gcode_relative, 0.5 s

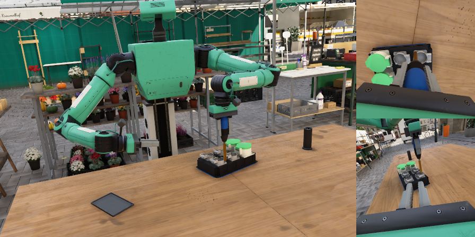R 529 -188 181, 9 98 -15, 100 -9 -1, 13. L 578 103 190, 3 0 -100, 0 -100 0, 36. Base. Camera 1671 -445 600, -92 29 -27, 32 94 -7

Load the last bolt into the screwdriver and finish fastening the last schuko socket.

T1 G91 G1 X0.0 Y-0.3 Z-0.1
T2 G91 G1 X-0.3 Y1.7 Z-3.0 A0.0 B0.0 C0.0 S0.0
